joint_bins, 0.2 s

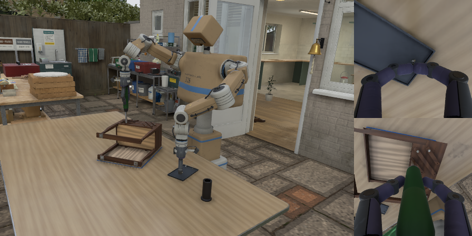R joints 119 8 -124 72 -70 36 -74, 468 -181 298, -1 0 -100, -70 -71 1, 26, tips 0 -20 146, 0 22 146. L joints 72 33 -104 79 -64 -13 10, 400 293 22, 2 3 -100, 58 81 3, 0, tips 0 7 129, 0 -6 129. Torso joints 555. Base. Camera 1124 1257 654, -56 -78 -28, -82 57 4

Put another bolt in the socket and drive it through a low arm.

128 128 128 128 128 128 128 17 128 141 120 128 109 115 128 128 128 128 128 128 128 0 128 128 128 128 128 128 128 128 128 128
